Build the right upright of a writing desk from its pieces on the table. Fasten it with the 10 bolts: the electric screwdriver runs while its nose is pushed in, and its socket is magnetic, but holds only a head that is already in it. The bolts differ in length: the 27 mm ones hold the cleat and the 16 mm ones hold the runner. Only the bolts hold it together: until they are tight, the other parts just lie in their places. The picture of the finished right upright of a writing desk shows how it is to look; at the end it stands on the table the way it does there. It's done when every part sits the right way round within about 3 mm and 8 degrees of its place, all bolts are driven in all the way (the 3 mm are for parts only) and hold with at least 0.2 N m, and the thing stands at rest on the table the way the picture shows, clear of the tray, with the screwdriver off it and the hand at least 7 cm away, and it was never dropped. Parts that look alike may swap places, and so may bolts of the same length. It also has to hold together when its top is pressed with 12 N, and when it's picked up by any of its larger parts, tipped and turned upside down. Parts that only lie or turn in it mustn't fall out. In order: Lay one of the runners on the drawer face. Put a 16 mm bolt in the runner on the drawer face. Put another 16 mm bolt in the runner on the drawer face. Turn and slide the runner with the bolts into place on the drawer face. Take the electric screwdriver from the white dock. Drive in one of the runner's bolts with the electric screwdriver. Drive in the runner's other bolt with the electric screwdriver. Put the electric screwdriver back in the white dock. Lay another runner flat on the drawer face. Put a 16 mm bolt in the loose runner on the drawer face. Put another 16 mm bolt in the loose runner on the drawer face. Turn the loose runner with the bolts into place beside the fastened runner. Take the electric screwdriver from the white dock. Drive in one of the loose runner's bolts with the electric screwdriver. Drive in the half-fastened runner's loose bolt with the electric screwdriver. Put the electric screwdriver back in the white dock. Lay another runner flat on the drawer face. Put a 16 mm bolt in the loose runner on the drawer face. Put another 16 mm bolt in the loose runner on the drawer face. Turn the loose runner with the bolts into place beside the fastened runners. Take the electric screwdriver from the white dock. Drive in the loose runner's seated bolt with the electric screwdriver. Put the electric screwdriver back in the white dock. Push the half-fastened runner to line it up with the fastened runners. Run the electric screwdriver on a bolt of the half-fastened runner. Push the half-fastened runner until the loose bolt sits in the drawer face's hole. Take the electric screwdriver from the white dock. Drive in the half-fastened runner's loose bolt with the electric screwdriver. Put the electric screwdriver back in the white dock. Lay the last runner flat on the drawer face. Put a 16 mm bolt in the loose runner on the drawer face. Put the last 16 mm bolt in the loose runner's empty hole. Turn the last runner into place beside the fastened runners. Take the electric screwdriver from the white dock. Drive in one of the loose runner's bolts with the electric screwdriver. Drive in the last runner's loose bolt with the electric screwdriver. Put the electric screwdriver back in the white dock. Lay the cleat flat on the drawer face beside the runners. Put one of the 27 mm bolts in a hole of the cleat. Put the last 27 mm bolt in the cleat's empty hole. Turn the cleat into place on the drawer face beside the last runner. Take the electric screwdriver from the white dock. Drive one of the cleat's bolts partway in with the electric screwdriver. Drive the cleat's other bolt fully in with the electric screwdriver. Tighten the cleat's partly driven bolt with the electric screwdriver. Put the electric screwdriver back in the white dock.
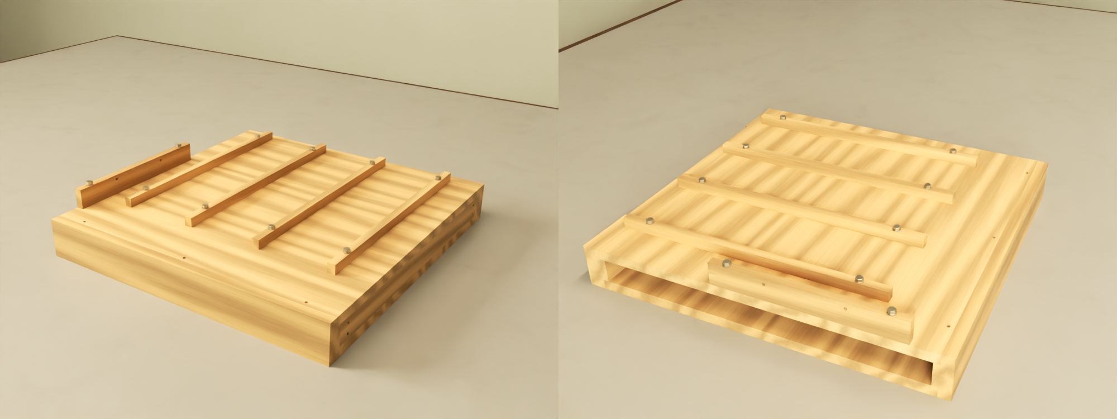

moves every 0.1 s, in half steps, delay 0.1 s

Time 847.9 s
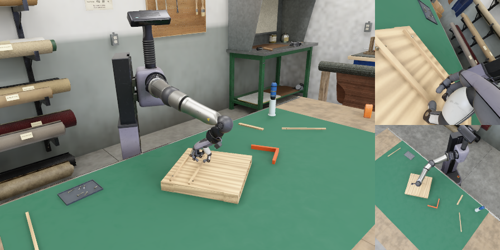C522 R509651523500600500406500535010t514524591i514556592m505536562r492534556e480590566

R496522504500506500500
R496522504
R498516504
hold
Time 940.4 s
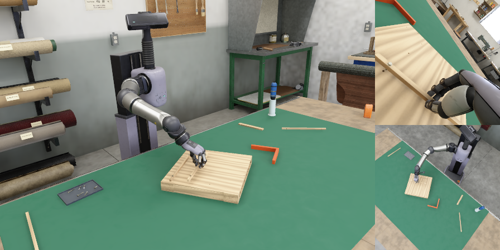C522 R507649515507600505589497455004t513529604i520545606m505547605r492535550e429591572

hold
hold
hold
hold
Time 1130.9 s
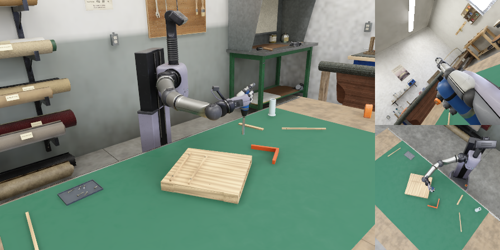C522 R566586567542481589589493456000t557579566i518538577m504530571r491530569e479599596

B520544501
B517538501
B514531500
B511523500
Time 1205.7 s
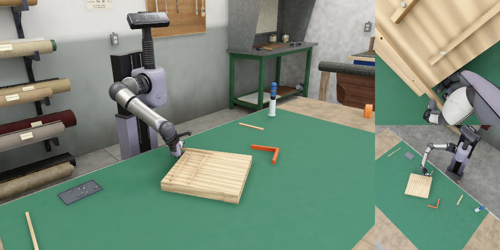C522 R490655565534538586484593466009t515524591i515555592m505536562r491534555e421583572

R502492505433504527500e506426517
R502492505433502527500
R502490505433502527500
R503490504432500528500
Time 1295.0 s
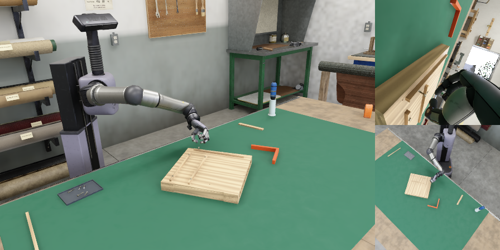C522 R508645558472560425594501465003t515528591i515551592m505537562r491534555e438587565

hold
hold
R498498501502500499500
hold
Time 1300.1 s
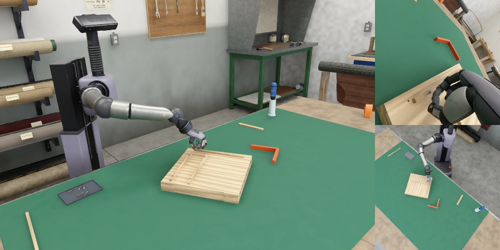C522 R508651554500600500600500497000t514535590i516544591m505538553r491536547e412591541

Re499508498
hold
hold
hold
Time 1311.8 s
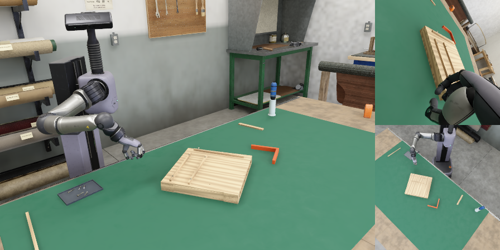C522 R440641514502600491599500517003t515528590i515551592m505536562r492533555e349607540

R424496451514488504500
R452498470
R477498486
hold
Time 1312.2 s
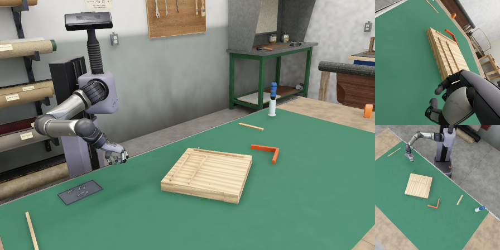C522 R426641506501600499597499523003t515528590i515551592m505536562r492533555e346608542

hold
hold
hold
B500500499
B503498490
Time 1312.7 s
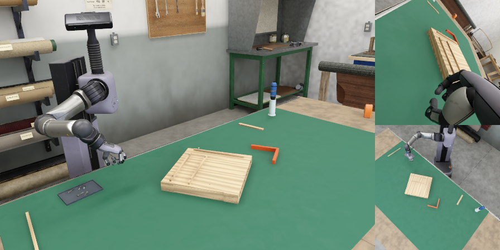C522 R425641505500600500597500524003t515528590i515551592m505536562r492533555e346608542

B507495473
B510491455
B513489444
B514488440
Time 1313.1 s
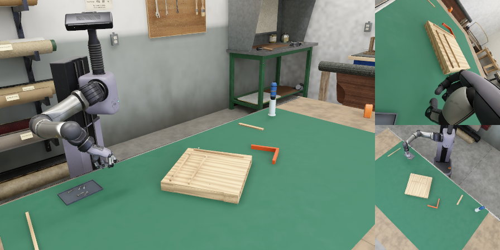C522 R414641497500600500599500514003t515528590i515551592m505536562r492533555e341608542

B513489443
B511492454
B507495471
B503498486
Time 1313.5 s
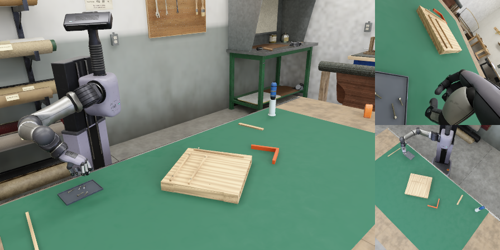C522 R396641486500600500600500499003t515528590i515551592m505536562r492533555e329608542

B504498485
B508497470
B513494454
B516493443
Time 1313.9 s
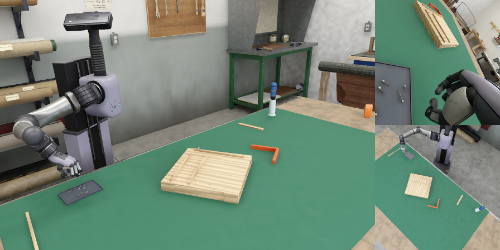C522 R387641483500600500600500492003t515528590i515551592m505536562r492533555e325608543

B517492440
B516493445
B512495457
B507497474
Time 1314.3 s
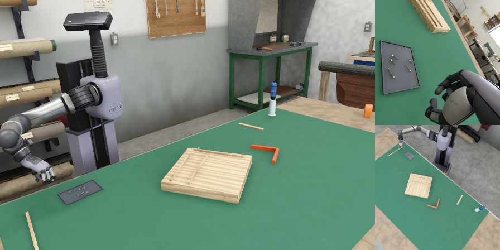C522 R366641477500600500597500475003t515528590i515551592m505536562r492533555e315608547

hold
hold
hold
hold
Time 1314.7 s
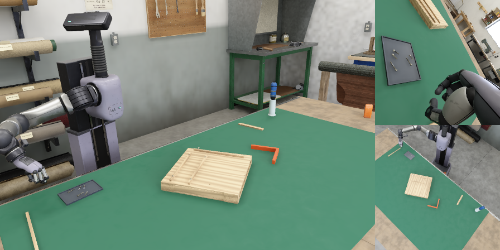C522 R362641476500600500596500472003t515528590i515551592m505536562r492533555e312608548

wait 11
R501498502
R499498502
hold
hold
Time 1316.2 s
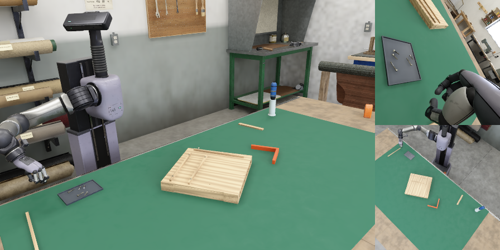C522 R362641476500600500596500472003t515528590i515551592m505536562r492533555e312608548

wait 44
R502500499500498500500
R507500496502482501500
R513500494504462501500
R520500491504444501500
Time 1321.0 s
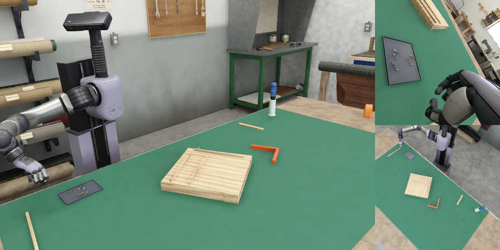C522 R362641476500600500597500474003t515528590i515551592m505536562r492533555e313608547

R524500490504432501500
R524500490504428501500
R525500491506426500500
R526500495506426500500
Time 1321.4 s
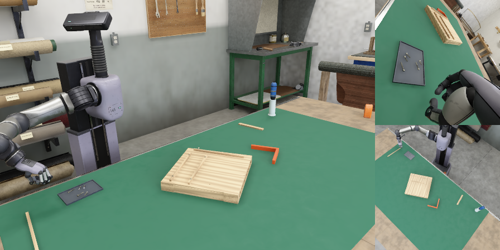C522 R365641475499600502600501507003t515528590i515551592m505536562r492533555e319604538

R526500497504428501500
R527500501505428503500
R526500505505428503500
R527500509505426505500
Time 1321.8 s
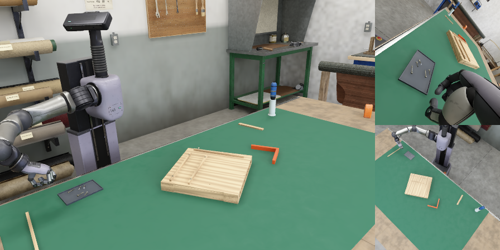C522 R369642474497600505589501546003t515528590i515551592m505536562r492533555e328597528

R528500513503426505500
R529500517503426505500
R530500521503426505500
R529500525503426505500
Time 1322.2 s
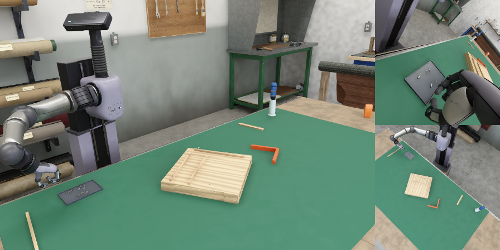C522 R373642475492600505564501577003t515528590i515551592m505536562r492533555e338591522

R529498530503426505500
R528498534503426505500
R526498537502428506500
R527498540502428506500
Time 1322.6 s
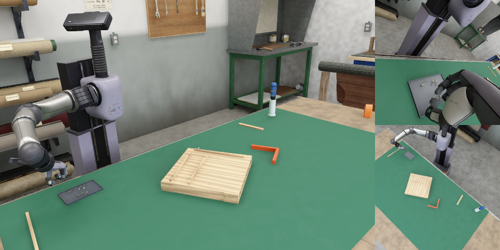C522 R377642479488599503528501596003t515528590i515551592m505536562r492533555e345589519

R526498545500428506500
R525500549500426506500
R524500552500426506500
R523500556499426504500
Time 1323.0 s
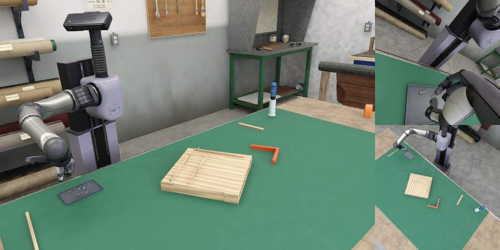C522 R381642485485599497489501599003t515528590i515551592m505536562r492533555e346588518

R522500560499428504500
R519500565497428505500e493488504
R520502569497428505500
R518510570497426505500
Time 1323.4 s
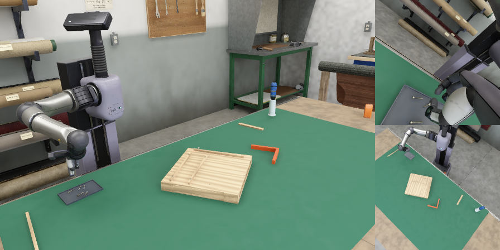C522 R384642494485598490450501587003t515528590i515551592m505536562r492533555e345587519

R518524568497430505500
R514556554499444502500
R508584537499462502500
R504590522
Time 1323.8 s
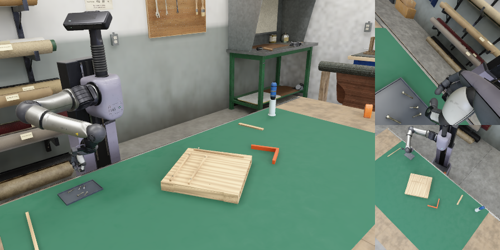C522 R387646504487598482422501562003t515528590i515551592m505536562r492533555e346586519

R501576510500490500500
R499548504
hold
hold
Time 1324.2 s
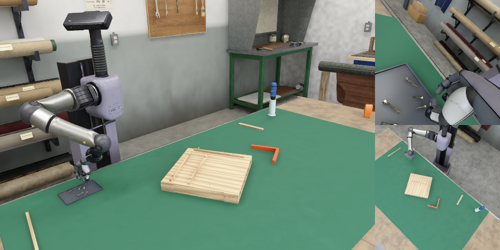C522 R388659506488598481416500555003t515528590i515551592m505536562r492533555e349586517

hold
hold
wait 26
R498502492
R493508481500498500500
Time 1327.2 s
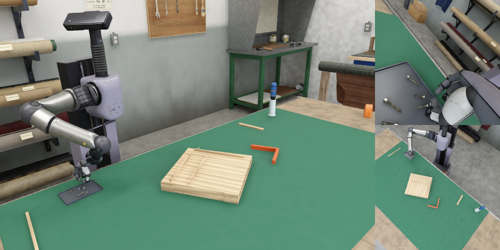C522 R388660506488598481416501555003t515528590i515551592m505536562r492533555e349587517

R491514475
R491516475500496500500
R495518483
R498516492
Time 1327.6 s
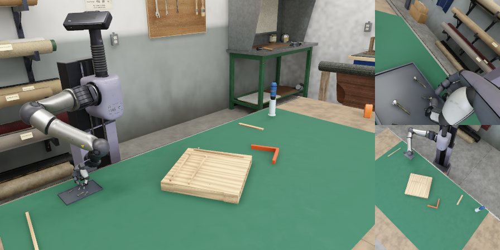C522 R386662503489598481416501554003t515528590i515551592m505536562r492533555e350587517

R499512498
hold
hold
hold
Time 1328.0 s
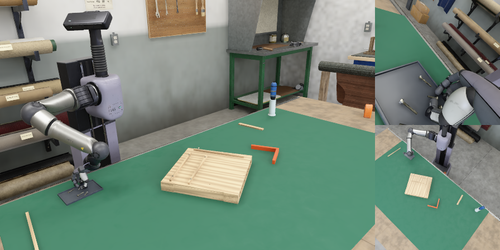C522 R386664502489598481415501553003t515528590i515551592m505536562r492533555e351587517

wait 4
R501500502
hold
hold
hold
R501502502t500501500i500499500
Rt500502500
R500500500t500504499i500496499m500500498r500501499
Rt501505498i501495498m500500497r500500497
Rt501505498i501494498
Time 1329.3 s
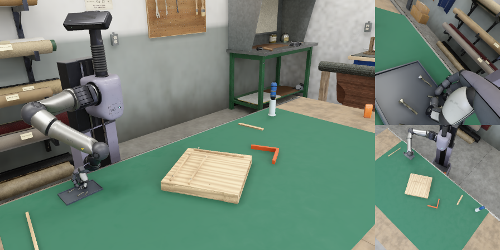C522 R386664502489598481415500553000t515531590i515549591m505536561r491534555e351587517

Rt501505498i501495498m500500497r500500498
Rm500500497r500500498
Rt500504499i500497499r500500498
Rm500500497r500500498
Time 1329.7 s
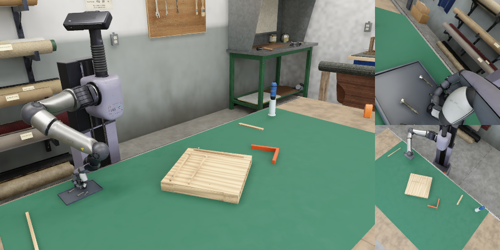C522 R386664501489598481415501553000t515534589i516546590m505536557r492534552e351587517

R501500502r500500498
Rt500503499m500500497r500501498
Rt500501500i500498500m500501499
Ri500499500m500501500r500501499
Rt500503499i500497499m500501501r500501500
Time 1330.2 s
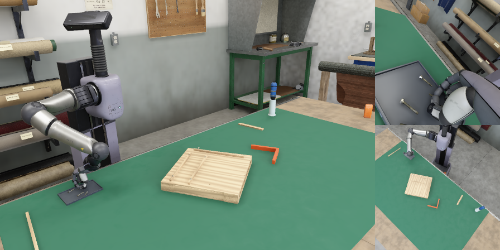C522 R386664501489598481415501553000t515534589i516546591m505536554r491535549e351587517

Rt501505498i501496498m500501500r500501499
hold
Rt501506497i501495497m500500499
Rm500500499r500501499
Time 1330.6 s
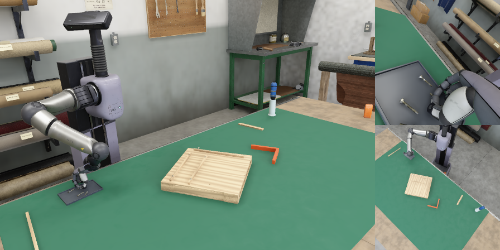C522 R386664502489598481415501553000t515534590i516545591m505538554r491536548e351587517

hold
Rm500500499
hold
hold
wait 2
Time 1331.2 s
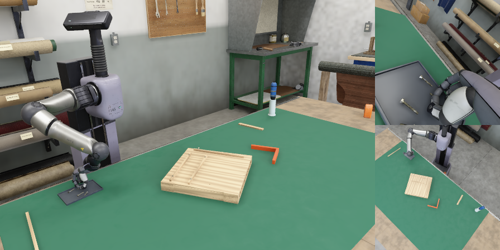C522 R386664501489598481415500553000t515534590i516545591m505537553r491537547e351587517

hold
Re599374505
hold
Rt500506497i501496498
R485494490494508502500
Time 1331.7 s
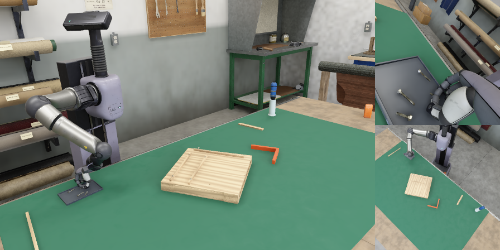C522 R388665503490598483414500551000t516534589i516545590m505537553r491537547e357581516

R487496491
hold
R498498501
hold
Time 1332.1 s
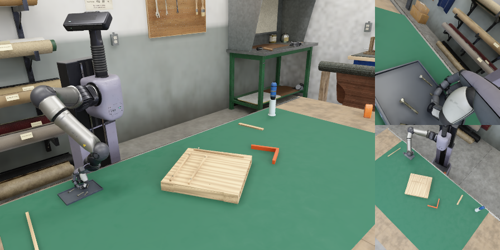C522 R386664502488598481416500553000t515534590i516545591m505537553r491537547e363571517

Ri500495498
hold
Rt500504498i500496499
Ri501497499
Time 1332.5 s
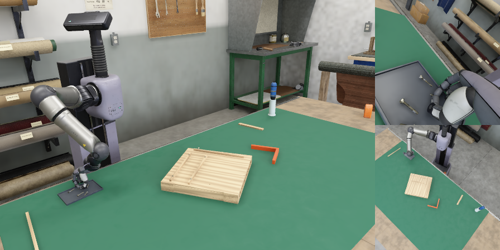C522 R386664501488597481416500553000t515534590i516545591m505537553r491537547e364571517

R501498502t500503498i500498499r500499500
R501494502m500500501r500499501
R501490502t500502499i500499499m500500502
R501482502m500500503r500499502
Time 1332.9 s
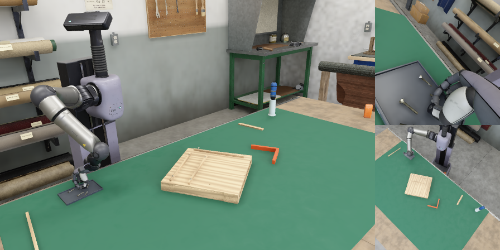C522 R386664502488597481415500553000t514534590i516545591m505537553r491536548e363571518

R500476500
R500474500m500500502r500499502
R502474499
Rm500500502
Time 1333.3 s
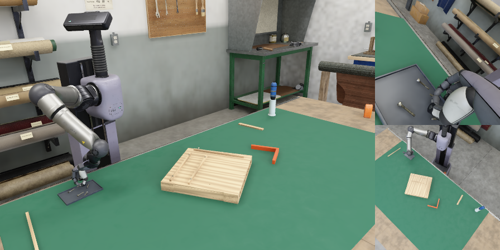C522 R386661501488597481416500553000t514534590i516546591m505537556r492535550e362570518

Rr500500501
hold
Rr500500501
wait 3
Rt501501499
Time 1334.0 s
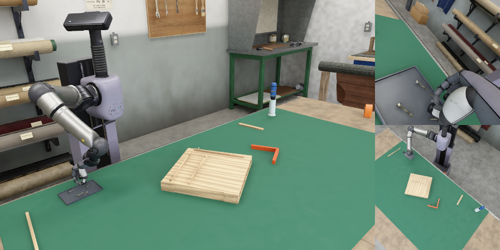C522 R386659501488597481416500553000t514534590i516546591m505537557r491535551e361569519

hold
hold
hold
Ri500499500
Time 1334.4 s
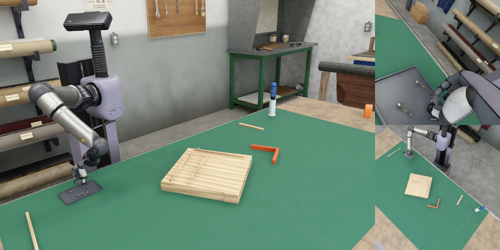C522 R386659501488597481416500553000t515534590i516545591m505537557r491535551e362569519

hold
hold
hold
hold
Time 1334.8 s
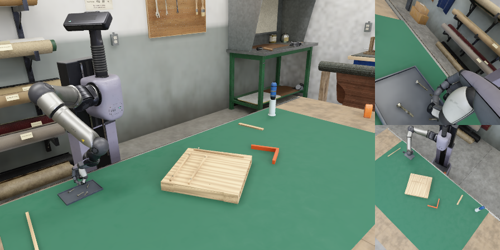C522 R386659501488597481416500553000t515534590i516546592m505537557r491535551e362569519

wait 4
Rt500501500
hold
hold
hold
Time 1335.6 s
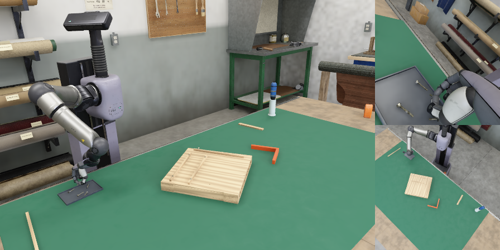C522 R386659501488597481416500553000t515534590i516546592m505537557r491535551e361569519

hold
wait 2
Re482518496
Re467538494
Re457552493
